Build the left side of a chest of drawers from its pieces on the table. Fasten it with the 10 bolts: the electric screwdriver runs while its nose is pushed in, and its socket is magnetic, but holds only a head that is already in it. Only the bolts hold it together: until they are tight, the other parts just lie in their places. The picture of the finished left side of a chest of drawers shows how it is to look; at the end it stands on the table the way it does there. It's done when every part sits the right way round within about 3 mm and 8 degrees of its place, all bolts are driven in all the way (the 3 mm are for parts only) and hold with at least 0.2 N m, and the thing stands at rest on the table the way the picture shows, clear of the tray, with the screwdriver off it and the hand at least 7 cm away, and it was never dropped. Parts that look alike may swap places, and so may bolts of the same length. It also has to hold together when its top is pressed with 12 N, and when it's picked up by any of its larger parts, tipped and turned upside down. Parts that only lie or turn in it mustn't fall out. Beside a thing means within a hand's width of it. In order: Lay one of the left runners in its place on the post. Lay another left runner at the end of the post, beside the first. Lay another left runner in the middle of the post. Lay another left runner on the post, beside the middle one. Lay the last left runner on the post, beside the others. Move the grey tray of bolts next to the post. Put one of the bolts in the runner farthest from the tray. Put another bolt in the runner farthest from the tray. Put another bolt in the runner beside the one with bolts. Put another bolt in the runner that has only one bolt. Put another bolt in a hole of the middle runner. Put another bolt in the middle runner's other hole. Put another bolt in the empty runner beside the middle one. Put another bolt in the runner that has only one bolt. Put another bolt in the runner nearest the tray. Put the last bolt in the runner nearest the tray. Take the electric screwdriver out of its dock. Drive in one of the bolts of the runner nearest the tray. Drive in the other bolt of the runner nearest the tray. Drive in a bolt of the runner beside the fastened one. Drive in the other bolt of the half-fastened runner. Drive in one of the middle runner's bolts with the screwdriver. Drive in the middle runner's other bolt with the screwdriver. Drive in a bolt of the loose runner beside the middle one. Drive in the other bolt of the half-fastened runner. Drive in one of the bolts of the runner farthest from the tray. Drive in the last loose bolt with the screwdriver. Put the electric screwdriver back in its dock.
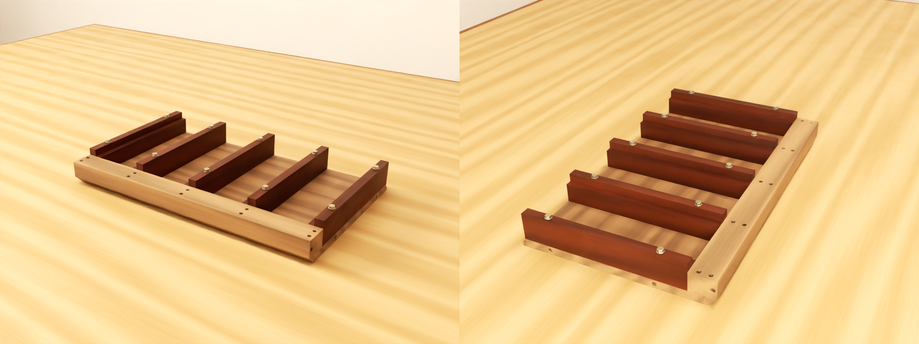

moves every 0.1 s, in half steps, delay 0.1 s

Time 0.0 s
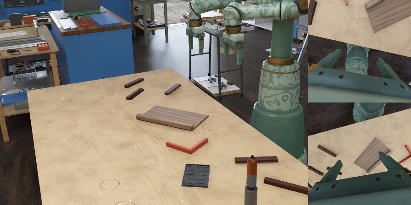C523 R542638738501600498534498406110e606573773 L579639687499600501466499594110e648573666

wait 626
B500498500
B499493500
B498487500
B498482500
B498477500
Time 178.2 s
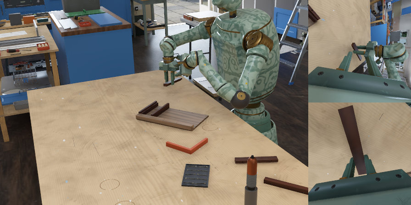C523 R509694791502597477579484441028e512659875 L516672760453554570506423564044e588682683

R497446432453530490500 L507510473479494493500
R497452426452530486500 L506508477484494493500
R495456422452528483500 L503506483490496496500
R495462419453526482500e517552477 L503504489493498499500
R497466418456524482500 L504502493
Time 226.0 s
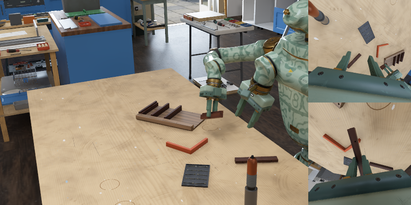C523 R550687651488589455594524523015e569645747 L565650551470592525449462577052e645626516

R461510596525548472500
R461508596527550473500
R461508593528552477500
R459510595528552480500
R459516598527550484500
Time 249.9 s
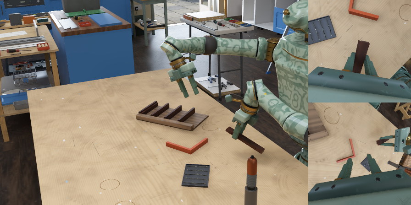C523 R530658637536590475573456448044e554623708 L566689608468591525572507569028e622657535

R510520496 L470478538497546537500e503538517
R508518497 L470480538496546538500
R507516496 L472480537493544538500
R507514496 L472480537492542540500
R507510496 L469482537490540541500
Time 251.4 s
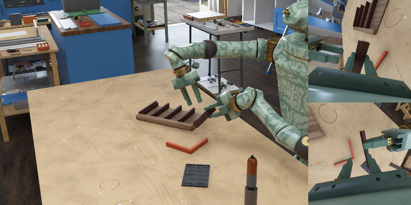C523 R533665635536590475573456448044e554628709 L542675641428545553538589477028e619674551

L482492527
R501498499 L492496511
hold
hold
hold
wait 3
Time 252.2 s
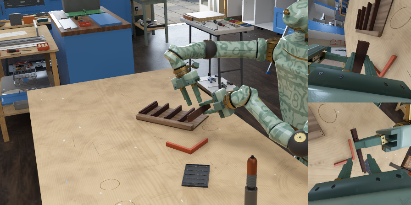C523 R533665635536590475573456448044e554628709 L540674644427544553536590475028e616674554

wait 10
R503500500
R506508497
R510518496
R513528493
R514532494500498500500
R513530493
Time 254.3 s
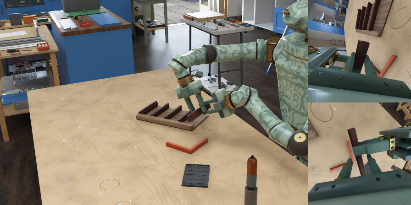C523 R537675633537590476573456448044e554634709 L540674644427544553536590475028e616674554

hold
hold
R500498500500500500463
hold
hold
hold
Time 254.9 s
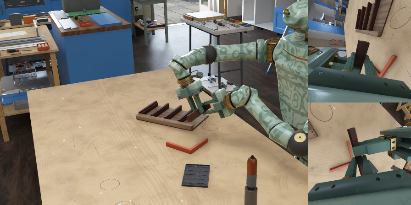C523 R537675633537590476573456448015e554634709 L540674644427543553536590476028e616674554

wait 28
L501498501500500500524
hold
hold
hold
L506496497
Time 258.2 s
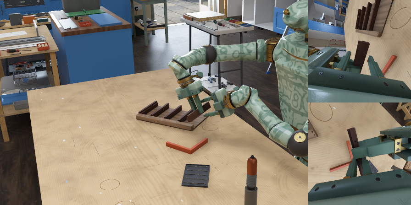C523 R537675633537590476573456448015e554634709 L540674644427544552536590476052e616674554

L516490490
L531482477
L548474463
R503500506 L552470447499502499500
R504502518 L548468432496502493500
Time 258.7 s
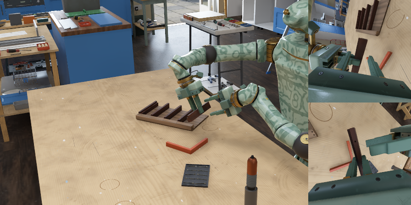C523 R537675633537590476573456448015e554634710 L549669636427544553536590475052e621672546

R507506538501500501500 L539470421491500486500
R509510562503498506500 L531470415487502482500
R509514582507498510500 L527474411484502476500e528426438
R510516595510498516500 L522474407483502475500
R510518600513496518500 L519476404483502475500
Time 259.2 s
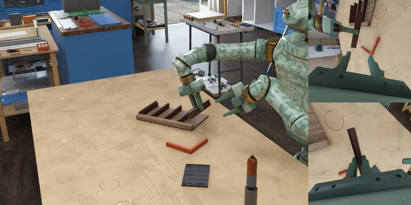C523 R539679650529593480577464447015e557635726 L557663614437561547550579465052e629654528

R512518602514496520500 L517476401483502475500
R510522600514496520500 L517476401483502475500
R510528600514496520500 L515476402483502475500
R507536598514496520500 L515478402483502475500
R506546593514496520500 L517478401483502475500
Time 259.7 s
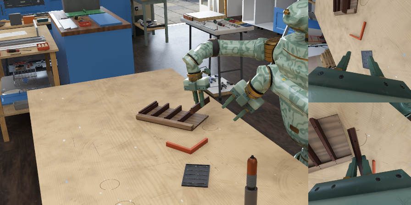C523 R542688679510599493584488447015e567636747 L561657585455582536567557452052e637639519

R507558581513496518500 L517476401483500475500
R506568562510498513500 L517476401483500475500
R504570541506500506500 L515476402486502477500
R501560521503500503500 L514476407489502483500
R501546507 L512478422491500489500
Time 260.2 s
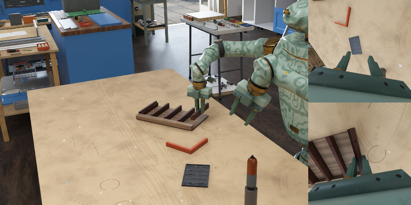C523 R543704691502600499585498448015e575641756 L564652562471592526575539446052e642629517

R501532501 L511484446
R500520500 L506490469
R500508500
hold
L503500500
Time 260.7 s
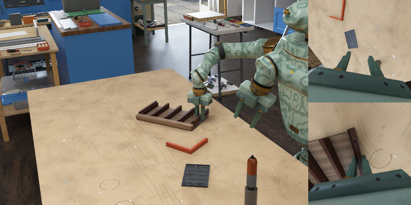C523 R543709691502600500585498448015e575643756 L565650554473593524576536445052e644628516

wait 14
L500498500
hold
hold
hold
hold
hold
R500500500
R499500496
R497502494
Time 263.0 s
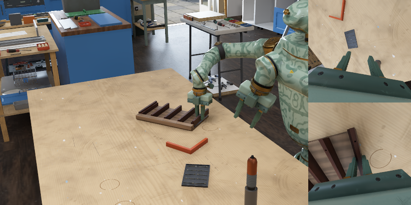C523 R543709691502600500585498448015e575644756 L566650554473593524576536445052e644628516

R499506496
R500508497
R500506500
R500506500
hold
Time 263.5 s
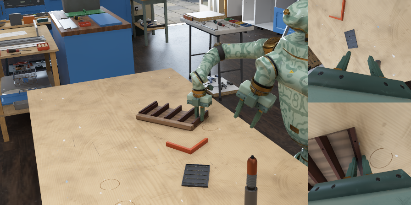C523 R543710690502600499585498448015e575644755 L566649554473593524576536445052e644628516

hold
hold
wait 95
R501504501500500500523
hold
hold
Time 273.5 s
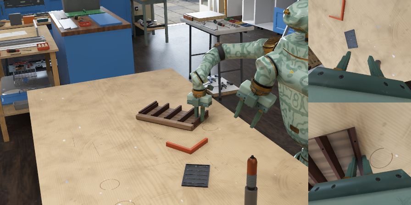C523 R543711690502600499585498448038e575645755 L566650554473593524576536445052e644628516

hold
R500494500
R500484500
R501470501
R501450501
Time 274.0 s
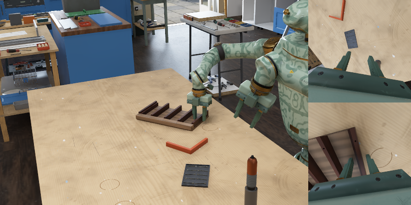C523 R543706690502600499585498448038e575643755 L565650554473593524576536445052e644628516

R500432503
R496422504
R492418506
R489424506
R490436507
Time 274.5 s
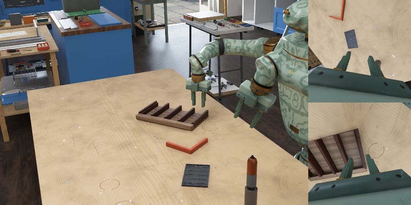C523 R541688691501600499585498448038e575636757 L566650554473593524576536445052e644628516

R492454506
R496472504
hold
hold
R500500500
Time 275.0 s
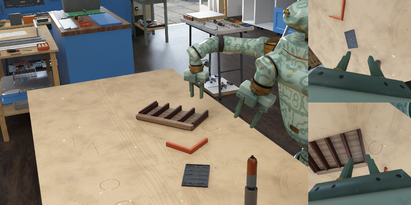C523 R540681692502600499585498448038e575633756 L566650554473593524576536445052e644628516

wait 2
B500499500
B500491500
B500478500
B500465500
B500455500
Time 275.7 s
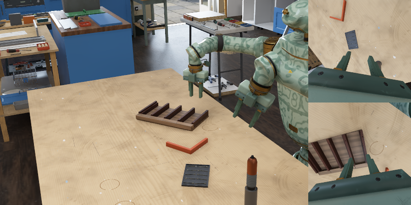C523 R538681697502600500585499448038e572633764 L564650559473593524576536446052e641628524

B500450500
B500450500
B500455500
B500464500
L503500497 B500477500
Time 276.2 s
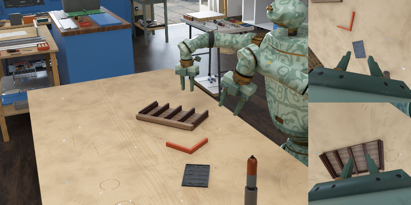C523 R529682722502600499585498448038e564633787 L555649584473593524576536445052e633628547

B500490500
hold
hold
hold
hold
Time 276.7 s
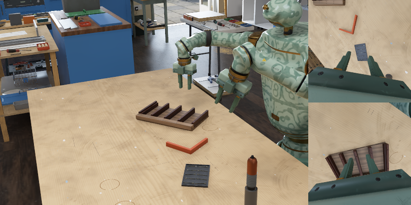C523 R528681725502600499585498448038e563633790 L554650587473593524576536445052e632628549

hold
hold
hold
hold
hold
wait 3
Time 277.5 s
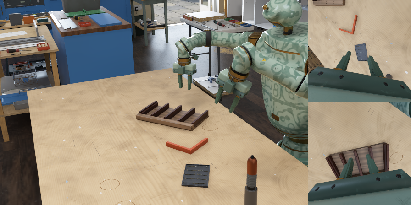C523 R528681725502600499585498448038e563633790 L554650587473593524576536445052e632628549

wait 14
L500500500500500500540
L496506499500500500540
L489518497500500500540
L479536493499496496526
L466554489497490492500
L458570483494482486500
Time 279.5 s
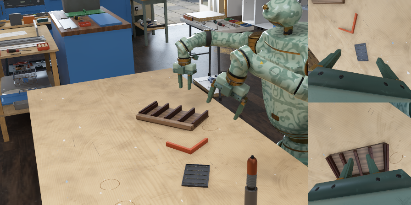C523 R528681725502600499585498448038e563633790 L550655586475594523577534447110e628631551

L452578480493478482500
L450584479491476480500
L450584479490474482500
L452586480487474482500
L455588480487474482500
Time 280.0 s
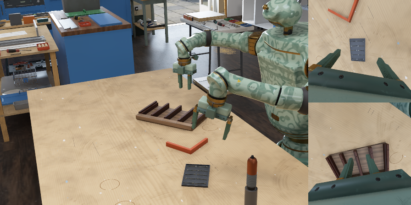C523 R528681725502600500585498448038e563633789 L537678580488598513591516463110e613637560

L462592482489474483500
L467592485487474484500
L475588489489480489500
L482580493491488494500
L490562496
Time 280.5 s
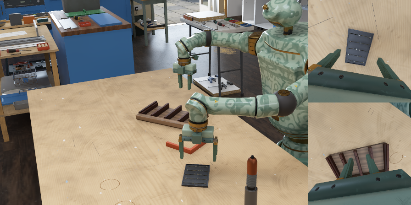C523 R528681725502600500585498448038e563633789 L527702577501600502598499481110e600645574

L496542499497498500500
L500520500
L500508500
hold
hold
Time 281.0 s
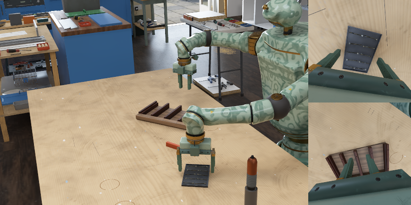C523 R528681725502600499585498448038e563633790 L526710576502600501599498483110e599648576

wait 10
L501500501
L503510500
L503520500
L500522500
L500516500
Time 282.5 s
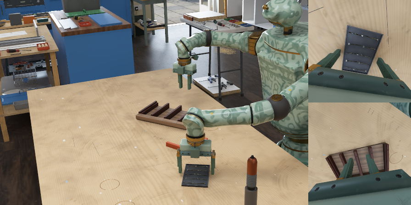C523 R528681725502600499585498448038e563633790 L526714576502600501599498483110e599649577

L501508501
hold
hold
L500500500499500501474
hold
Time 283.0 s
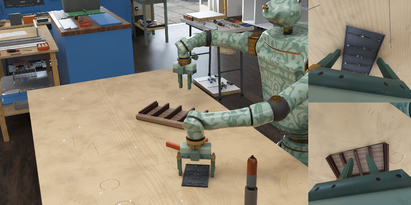C523 R528681725502600499585498448038e563633790 L526715576502600501599498483110e599650577

hold
hold
hold
hold
hold
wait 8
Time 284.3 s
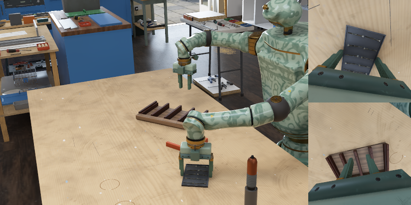C523 R528681725502600499585498448038e563633789 L526715576501600500599499483096e599650577

hold
hold
hold
hold
hold
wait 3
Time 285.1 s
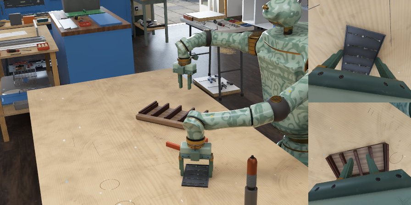C523 R528681725502600499585498448038e563633789 L526715576501600500599499483096e599650577

hold
L501498501
L501488501
L501478504
L507462518
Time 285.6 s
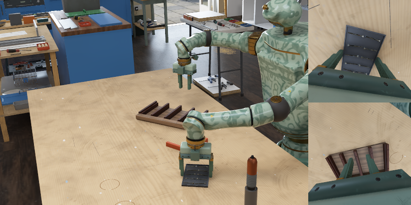C523 R528682725502600500585498448038e563633790 L526715576502600500599498483096e600650576

L513448538501502501500e513476476
L521452558500506500500
L526466571500508500500
L530480581500512500500
L529484582501514499500
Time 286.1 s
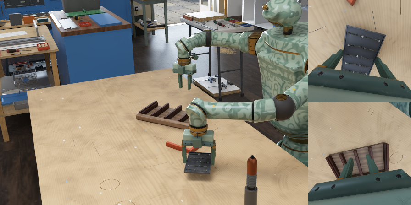C523 R528681725502600499585498448038e563633790 L532706592501600500597499478096e603647571

L529486585501516499500
L529488585501516501500
L530492583501516501500
L530494583500516500500
L530494586500516500500
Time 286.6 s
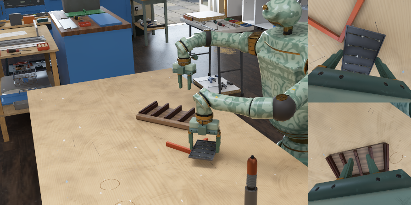C523 R528681725502600500585498448038e563633790 L540706614501600500593499464096e602647573

L530492586500516500500
L531492585501516499500
L531492582500516500500
L531494582500516500500
L530494581500516500500
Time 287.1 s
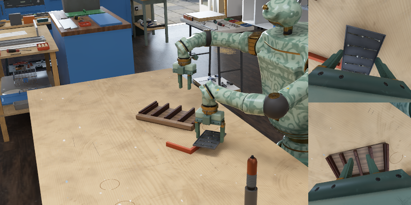C523 R528681725502600500585498448038e563633789 L548706634501600499588499452096e597647580

L529494582501516501500
L529494582501516501500
L530498583501514499500
L531500582500514500500
L530504581500512500500
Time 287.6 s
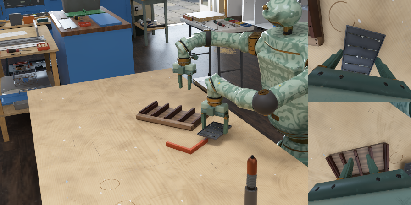C523 R528681725502600500585498448038e563633789 L557707658501600499579499439096e590648592

L529510576500508500500
L523514562500504500500
L519518547
L513516527
L507512513
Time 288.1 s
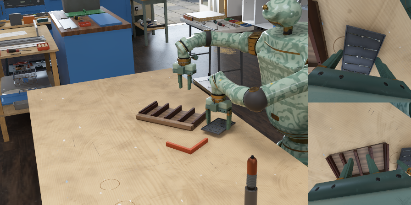C523 R528681725502600500585498448038e563633789 L562712672501600499577499436096e587652603

L501510504
L503510503
hold
hold
hold
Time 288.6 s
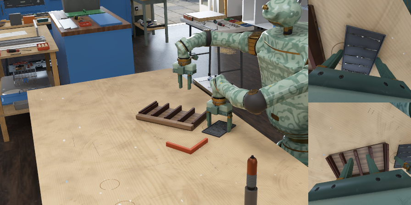C523 R528681725502600499585498448038e563633790 L562715673501600499577499436096e588654604

hold
hold
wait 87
L501500499500500500514
hold
hold
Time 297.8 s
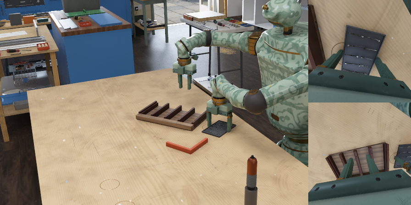C523 R528681725502600499585498448038e563633790 L562715673501600499577499436110e588654604

hold
R504500493500500500472 L501492501
R510502482500498500500 L500480500
R518506462497488497500 L501460496
R528510441493474493500 L504438487
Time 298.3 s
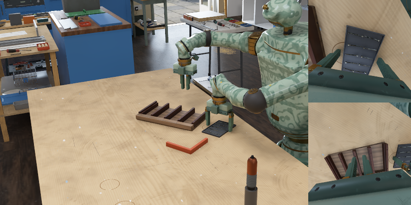C523 R529682723502600499586498449010e561634787 L562712673501600499577499436110e587651603

R535510431490460490500 L507428470
R537510429487452487500 L511430449
R534510429484448487500 L514440432
R534510429482446490500 L515452419
R534510429480446492500 L518464414
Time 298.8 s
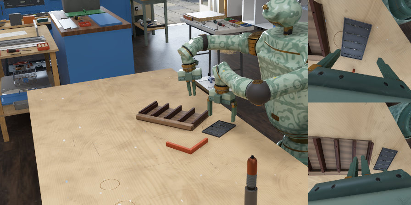C523 R539685703515598490599484494010e554639777 L565694659500600499577499436110e590638589

R534510432480446492500 L519474409
R534510432477448492500 L521482405
R535514433475448494500 L521486405
R534518435473448496500 L521488405
R532522436473450496500 L521490405e566504433
